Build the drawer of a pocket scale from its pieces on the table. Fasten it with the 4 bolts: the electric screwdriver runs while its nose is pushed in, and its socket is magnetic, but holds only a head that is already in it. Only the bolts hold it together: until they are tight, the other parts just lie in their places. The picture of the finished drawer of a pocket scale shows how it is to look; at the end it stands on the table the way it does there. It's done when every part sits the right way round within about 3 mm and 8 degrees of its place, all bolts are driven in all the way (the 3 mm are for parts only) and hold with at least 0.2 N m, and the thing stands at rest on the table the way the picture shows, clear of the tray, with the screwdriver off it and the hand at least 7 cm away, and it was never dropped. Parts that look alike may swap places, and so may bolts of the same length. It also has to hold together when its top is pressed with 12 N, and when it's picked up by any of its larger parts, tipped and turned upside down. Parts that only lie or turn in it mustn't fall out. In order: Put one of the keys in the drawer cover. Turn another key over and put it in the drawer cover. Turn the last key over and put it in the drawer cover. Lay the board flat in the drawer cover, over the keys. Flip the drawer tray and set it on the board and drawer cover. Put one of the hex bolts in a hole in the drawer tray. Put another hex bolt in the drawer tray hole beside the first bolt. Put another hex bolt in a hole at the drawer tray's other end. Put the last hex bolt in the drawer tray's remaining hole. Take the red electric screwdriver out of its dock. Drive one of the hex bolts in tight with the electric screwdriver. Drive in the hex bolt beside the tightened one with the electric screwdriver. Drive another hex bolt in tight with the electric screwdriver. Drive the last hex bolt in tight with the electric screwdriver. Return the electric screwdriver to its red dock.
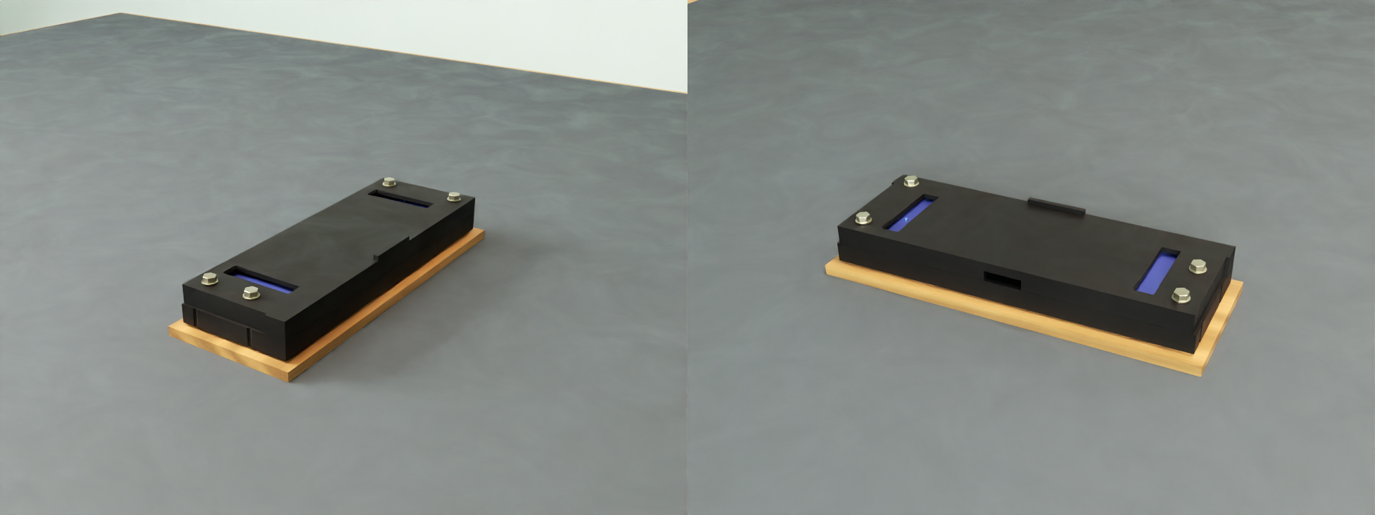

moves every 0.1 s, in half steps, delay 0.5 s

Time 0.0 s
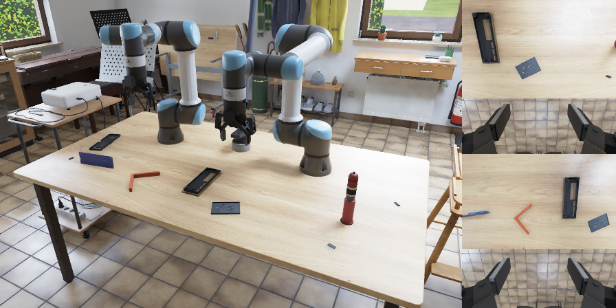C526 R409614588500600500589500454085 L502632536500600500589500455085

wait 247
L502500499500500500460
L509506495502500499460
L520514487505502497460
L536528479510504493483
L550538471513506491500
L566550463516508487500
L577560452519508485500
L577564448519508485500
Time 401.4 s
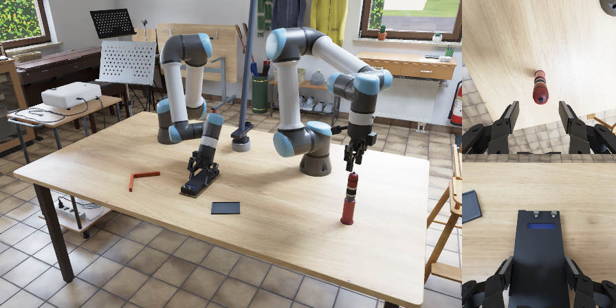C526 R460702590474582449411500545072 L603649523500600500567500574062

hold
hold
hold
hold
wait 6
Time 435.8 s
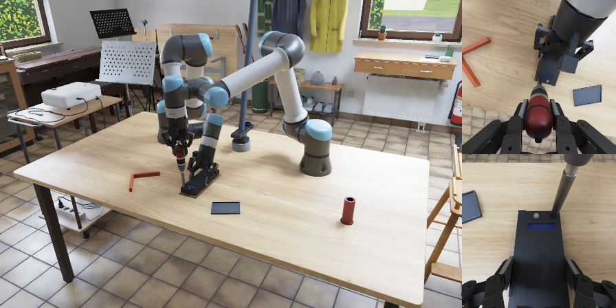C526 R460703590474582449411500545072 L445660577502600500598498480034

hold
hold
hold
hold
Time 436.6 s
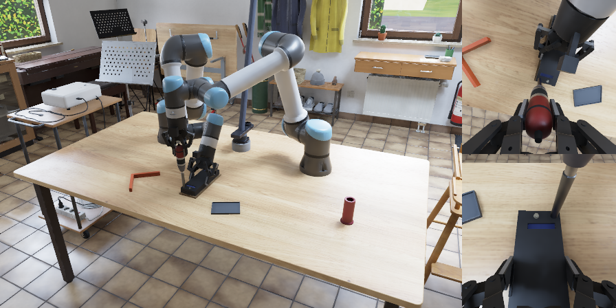C526 R460703590474582449411500545072 L445661577501600500598498480034

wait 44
L500510500
L498506501
L499496503
L501486502
L504478503
L512466501
L528458497
L544456490
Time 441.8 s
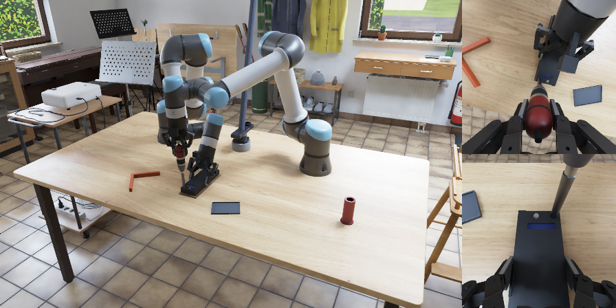C526 R460703590474582449411500545072 L445660577502600499598498480034

L564450484
R500500500500500500514 L579444483
L590442486
R500500500502500499500 L594440489
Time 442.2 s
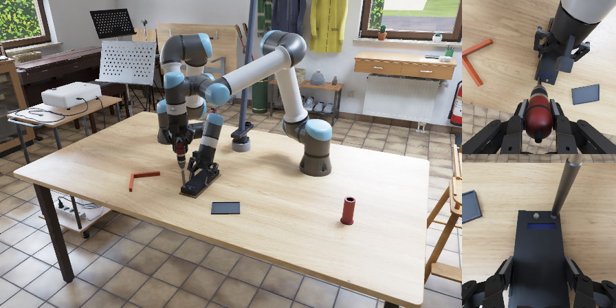C526 R460702590474582449411500545072 L447655577500600499598500480034

R500498500505500497500 L593444491
R500496500509500495500 L594444493
R499494498516500492500 L590444491
R498492496523500488500 L589440489
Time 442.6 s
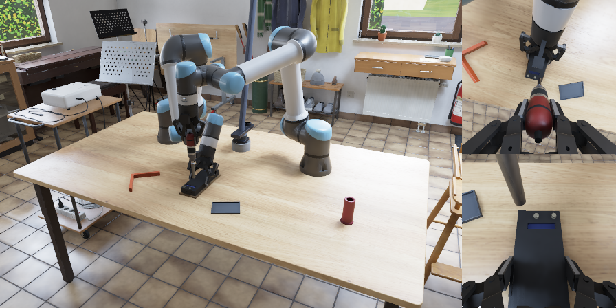C526 R460703590474582449411500545084 L460646574500600499598500480034

R499490498530500484500 L587442490
R501492502534500482500 L579450495
R502494504534500482500 L563462503
R503498505534500482500 L537480514
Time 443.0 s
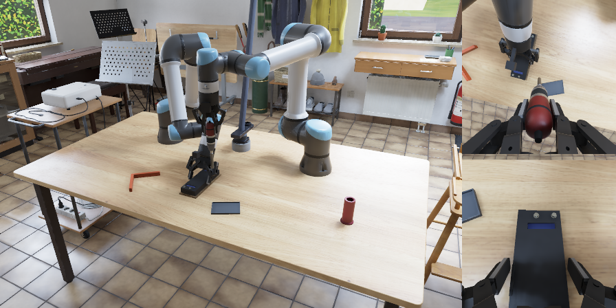C526 R460702590476585453411500545086 L482632572500600499598500480034

R504500507535500481500 L505502531
R506500506535500481500 L477522546
R504500507535500481500 L457536559
R504500507534500482500 L448544568
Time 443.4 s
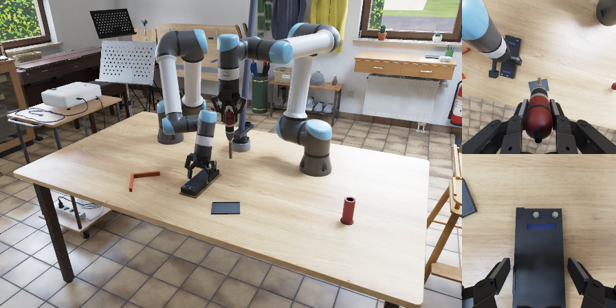C526 R460701590486595473411500545086 L500621571500600500598500480034

R504500507534500482500 L441546572
R503502505535500481500 L437546574
R502502504535500481500 L435546573
R499504503535500484500 L435542573
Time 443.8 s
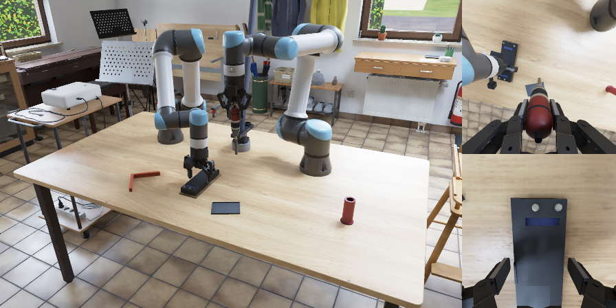C526 R461701591497600494411500545086 L501622577501600499598499480034

R498506501531500486500 L433548574
R499508498525500487500 L437548570
R499508498518500491500 L444542561
R499506498511500494500 L453532552
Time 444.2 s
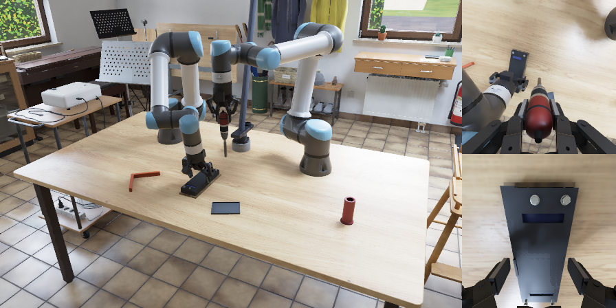C526 R462701593510598519411500545086 L488632592502600499598498480034

L467518536
R498502501502500499500 L478510523
R500500500
hold
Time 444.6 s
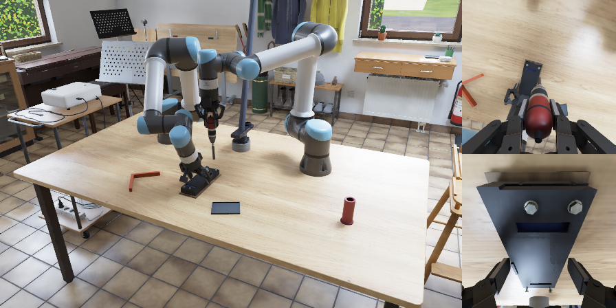C526 R462702593521588542411500545086 L473644609502600499598498480034

L500498500
R500500500500500500475
hold
hold
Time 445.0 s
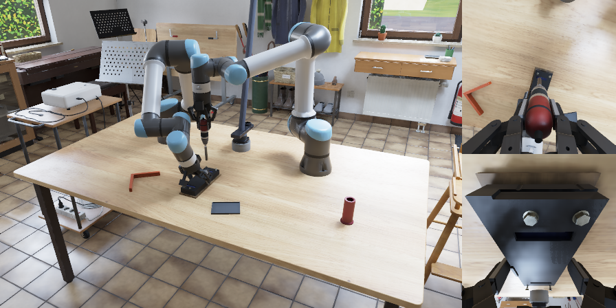C526 R462703593523587544411500545086 L467648616501600499598499480034

hold
hold
hold
hold
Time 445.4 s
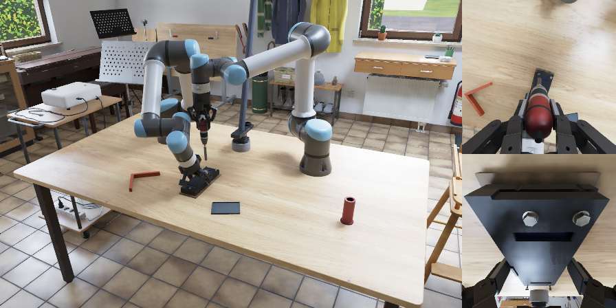C526 R462702593523587544411500546071 L467648616501600499598499480034

hold
hold
hold
hold
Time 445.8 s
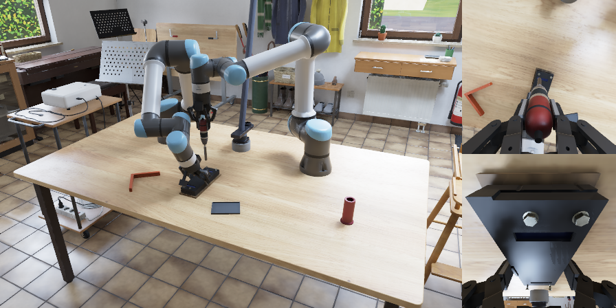C526 R462703593523587544411500546072 L467648616501600499598499480034

hold
hold
hold
hold
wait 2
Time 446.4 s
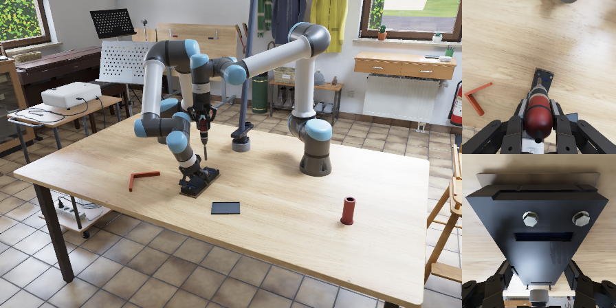C526 R462703593523587544411500545072 L467648616501600499598499480034

hold
hold
hold
hold
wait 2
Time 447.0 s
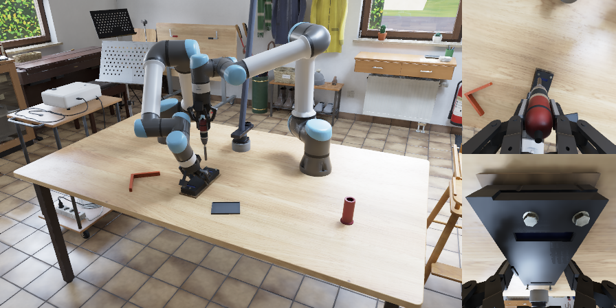C526 R462703593523587545411500545072 L467648616501600499598499480034

hold
hold
hold
hold
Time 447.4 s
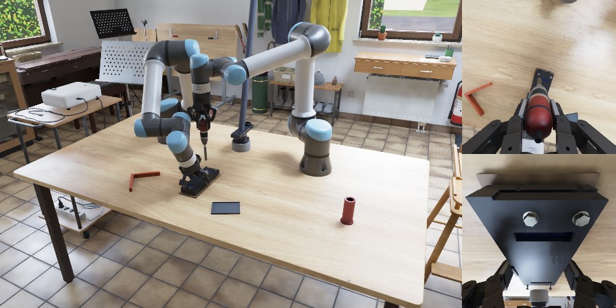C526 R462703593523587545411500545072 L467648616501600499598499480034

hold
L498502501
R500500500500500500500 L498510505
L499518507
L500526509
L500526509
L499520507
L499510503
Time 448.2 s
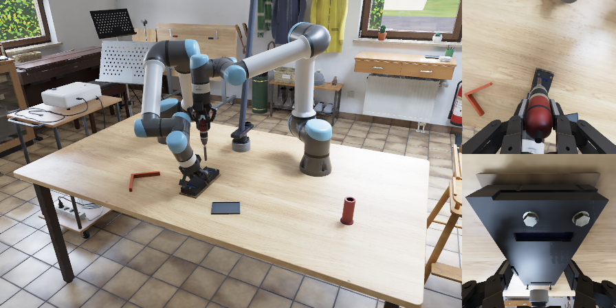C526 R462703593523587545411500545072 L467649617501600499598499480034

L500502500501500502500
hold
L500498500
hold
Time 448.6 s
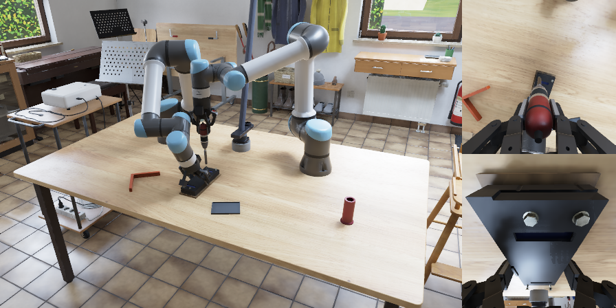C526 R462703593523587545411500545072 L466655619501600499598499480034

hold
hold
L500502500
L500508500
